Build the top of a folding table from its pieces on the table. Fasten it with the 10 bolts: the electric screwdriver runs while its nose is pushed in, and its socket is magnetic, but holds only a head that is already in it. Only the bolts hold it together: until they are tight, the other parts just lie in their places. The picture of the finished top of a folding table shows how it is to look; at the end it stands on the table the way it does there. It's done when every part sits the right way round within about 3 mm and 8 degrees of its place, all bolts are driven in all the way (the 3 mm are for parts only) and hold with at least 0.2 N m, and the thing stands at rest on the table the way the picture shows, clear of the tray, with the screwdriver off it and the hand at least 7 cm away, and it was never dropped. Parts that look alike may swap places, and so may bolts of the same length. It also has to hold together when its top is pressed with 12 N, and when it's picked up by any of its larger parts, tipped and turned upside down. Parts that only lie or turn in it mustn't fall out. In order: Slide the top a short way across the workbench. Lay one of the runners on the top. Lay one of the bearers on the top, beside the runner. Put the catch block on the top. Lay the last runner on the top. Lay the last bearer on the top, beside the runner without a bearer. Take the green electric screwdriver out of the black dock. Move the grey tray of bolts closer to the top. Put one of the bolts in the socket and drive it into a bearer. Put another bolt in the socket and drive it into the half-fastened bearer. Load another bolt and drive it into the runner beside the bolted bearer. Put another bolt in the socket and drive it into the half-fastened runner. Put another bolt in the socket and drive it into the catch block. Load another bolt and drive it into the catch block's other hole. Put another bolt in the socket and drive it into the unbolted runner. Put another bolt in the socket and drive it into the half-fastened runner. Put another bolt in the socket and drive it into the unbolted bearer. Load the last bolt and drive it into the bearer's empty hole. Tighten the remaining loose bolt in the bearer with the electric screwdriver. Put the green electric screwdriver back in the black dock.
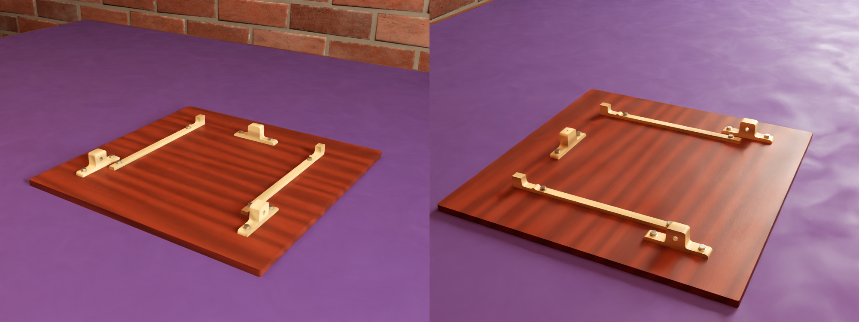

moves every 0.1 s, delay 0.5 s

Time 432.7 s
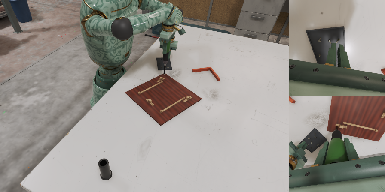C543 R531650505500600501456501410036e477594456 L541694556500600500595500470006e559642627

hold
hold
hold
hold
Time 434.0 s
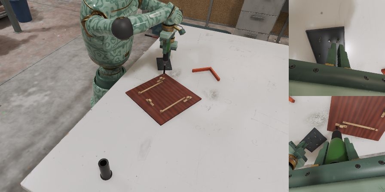C543 R530650505499600501456500410036e477594456 L541694556500600500595500470006e559642626

hold
hold
hold
hold
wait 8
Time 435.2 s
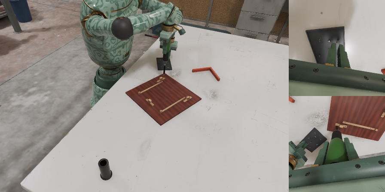C543 R530650505499600501456500410036e477594456 L541694556500600500595500470006e559642626

hold
hold
hold
hold
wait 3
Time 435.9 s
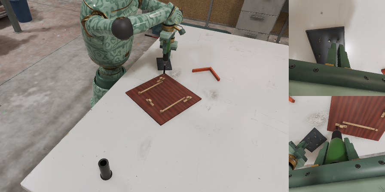C543 R530650505499600501456500410036e477594456 L541694556500600500595500470006e559642626

hold
hold
hold
hold
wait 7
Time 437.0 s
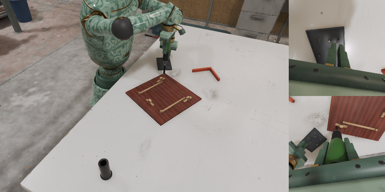C543 R530650505499600501456500410036e477594456 L541694556500600500595500470006e559642626

hold
hold
hold
hold
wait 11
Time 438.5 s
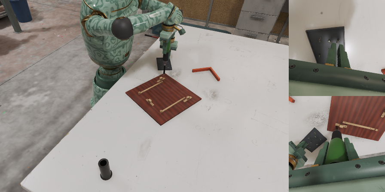C543 R530650505499600501456500410036e477594456 L541694556500600500595500470006e559642626

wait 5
R499499500 L499500501
R500502500 L499502501500501500500
R500506499 L499505500
R500509500 L499508500500502500500
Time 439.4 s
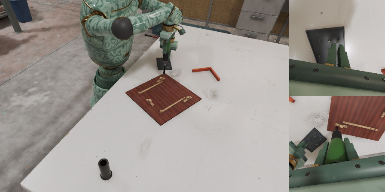C543 R530650505499600501456500410036e477594456 L541694556500600500595500470006e559642626

R499509500 L499510501
R499506500 L499509501499501500500
R499503500 L499507501
R500502500 L499505500
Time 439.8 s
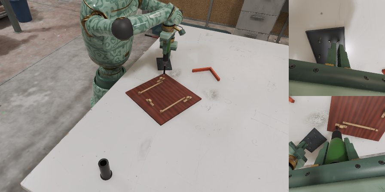C543 R531651505499600501456500410036e477595456 L541695557500600500595500469006e558642627

L499504500
R500500501
L500502500500500500504
R499500500 L500502500500500500504
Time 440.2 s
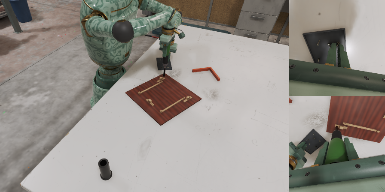C543 R531655504499600501456500410036e477597456 L540699557499600500595501468006e557645627

R499500500
R500500500 L501502500500500500497
hold
L499502500
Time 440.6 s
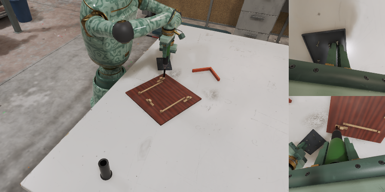C543 R531656505499600501456500410036e478598456 L540699557500600500595500468006e557646627

L499502500500500500495
hold
hold
hold
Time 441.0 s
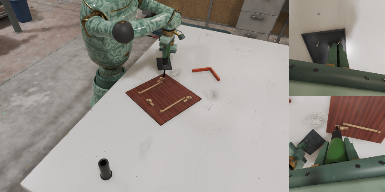C543 R531656504499600501456500410036e478598456 L540699557499600500595500468003e557646627

hold
hold
hold
hold
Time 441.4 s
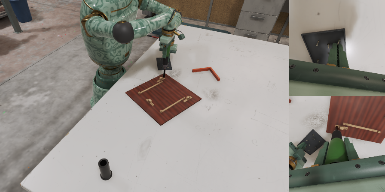C543 R531656504499600501456500410036e478598456 L541699557500600500595500468002e557646627

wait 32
R500499500
L499500500
R499501500 L499496500500496500500
R499503500 L499489500500489500500
R499504500 L500482499500480501500
R499504500 L502478498499472502500
R500505500 L504479495498464504500
R500504500 L507481492497457506500
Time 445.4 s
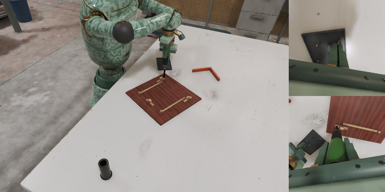C543 R531656504499600501456500410036e478598456 L541699556500600500595500468002e557646627

L511486487496453510500e501493505
L515492483495452513500
L517497480495454516500
L518499478495455518500
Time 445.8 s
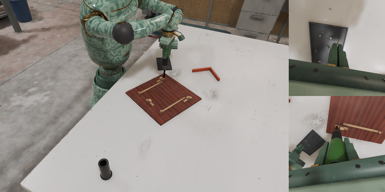C543 R531658504499600501456501410036e478599455 L541692556498600498600502502002e559640627

L515500473496456519500
L510500467498458520500
L504500460500461521500
L499500455501464521500
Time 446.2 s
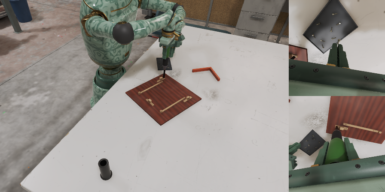C543 R531658504499600501456500410036e478599456 L546687550487598488575518564002e560636628

L495500449502466522500
L493500446503467523500
L492500447503470523500
L491501449504472523500
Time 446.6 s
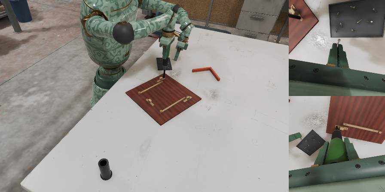C543 R531658504499600501456500410036e478599456 L551687538472592471515534593002e560638626

L491504456504476520500
L492508463503481516500
L493513473502487511500
L493516482501493507500
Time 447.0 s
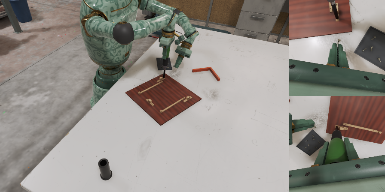C543 R531658504499600501456500410036e478599456 L550687516460582458458524587002e558640612

L494516489500497503500
L495515494500499500500
L497511497
L499507499
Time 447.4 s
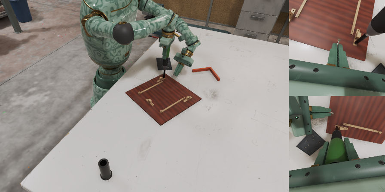C543 R531658504499600501456500410036e478599456 L546689498453572449428503570002e553643597

L499504500
L499504500
hold
hold
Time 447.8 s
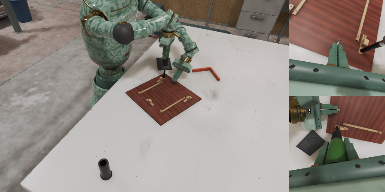C543 R531658504499600501456500410036e478599456 L544696494453571447425499566002e549647592

hold
hold
hold
hold
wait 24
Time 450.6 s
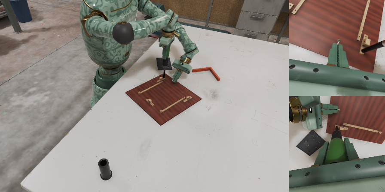C543 R531658505499600501456500410036e478599456 L544696494453570447425500566002e548647591

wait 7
R500503500
R500504500
hold
R500504499
hold
hold
R500504500
hold
hold
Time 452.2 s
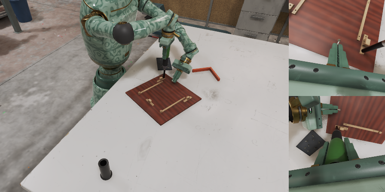C543 R531658505499600501456500410036e478599456 L544696494453570447425500566002e548647591

hold
hold
hold
hold
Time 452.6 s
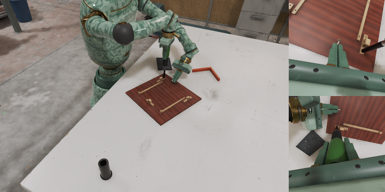C543 R531659505499600501456500410036e478600455 L544696494453570447425500566002e548647591

R500504500
hold
hold
hold
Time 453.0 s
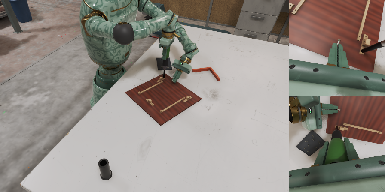C543 R531659505499600501456500410036e478600456 L544696494453570447425500566002e548647591

hold
hold
hold
hold
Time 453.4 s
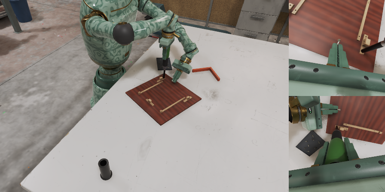C543 R531659505499600501456500410036e478600456 L544696494453570447425500566002e548647591

hold
hold
hold
hold
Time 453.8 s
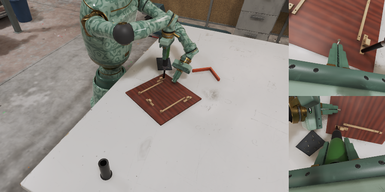C543 R531659505499600501456500410036e478600456 L544696494453570447425500566002e548647591

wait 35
R499503500
R499501500
R499498500
R499495500500500500500
R499489499
R499481498501500499500
R499478494502500498500 L499503501500500500500
R499479488504500496500 L499502501500500501500
R500479480507501493500 L499499501499500502500
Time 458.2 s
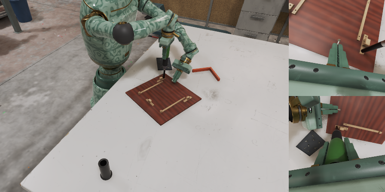C543 R531658505499600501456500410036e478599455 L544696494453570447425500566002e548647591

R499479473510500491500 L499495501497500502500
R498482467512500490500 L499489500495501504500
R498485464513500489500 L500486501494501505500
R499489465512500489500 L500486501494500506500
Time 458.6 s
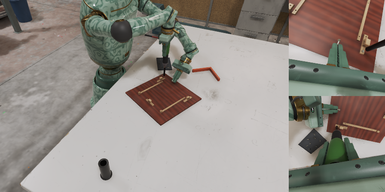C543 R530652503501600502456502410036e475596455 L544696494453570446425500566002e548648591

R499492470510501491500 L500486501494500506500
R500495478508501493500 L500488501494500505500
R500497485506500494500 L500490501495500503500
R501499492 L500493501497500502500
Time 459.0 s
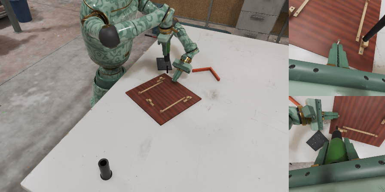C543 R530644493513598516457520412036e462600446 L544694494450566444425500566002e548649593

R500501497501500499500 L499495501498500502500
R500500501
hold
hold
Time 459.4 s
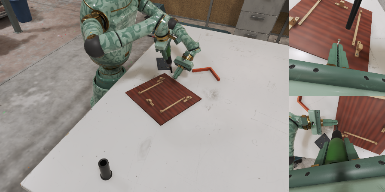C543 R530641480526591531461540417036e449607440 L545688494445556438425500566002e549650595

hold
L500500500
hold
hold
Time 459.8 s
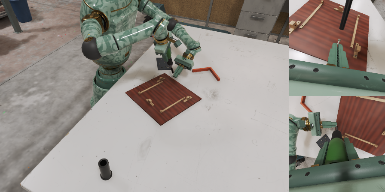C543 R530642477529590534462543418036e447608440 L545686494444553437425500566002e549651596

hold
hold
hold
hold
hold
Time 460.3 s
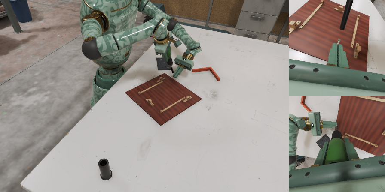C543 R530641477529590534462543418036e447608440 L545687494444553437425500566002e549651596

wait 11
R499499500500500499500
hold
hold
R500498501
hold
hold
hold
hold
hold
hold
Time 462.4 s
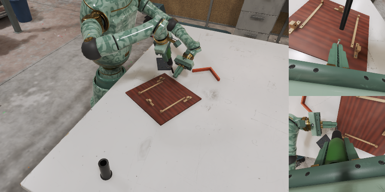C543 R530642477529589534462543418036e446609440 L545687494444553437425500566002e549651596

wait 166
L500498502
L501496504
L503494506499501498500
L504493509499503496500
L503494512498506492500
L501495514496509488500
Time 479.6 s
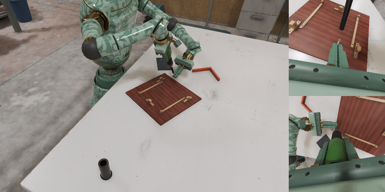C543 R530642477529589534462543418036e446609440 L545687494444553437425500566002e549651596

L498496515494512483500
L495498516493515480500
L493501516493517479500
L493502515494518478500
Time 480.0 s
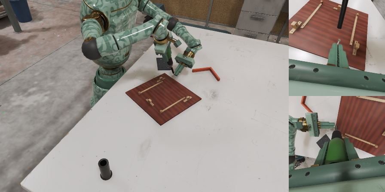C543 R530642477529589534462543418036e446609440 L546684497444555438427504568002e550650598

L493502515494519478500
L493501515494520479500
L493501515495520480500
L493501515496521480500
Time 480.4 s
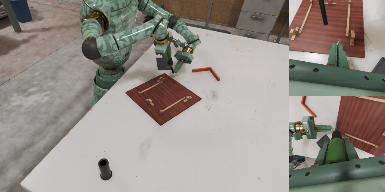C543 R530642477529589534462543418036e446609440 L545684503448563442445527579002e553649604

L493501516496522481500
L493501516496522481500
L494501515497523482500
L494501515498524482500
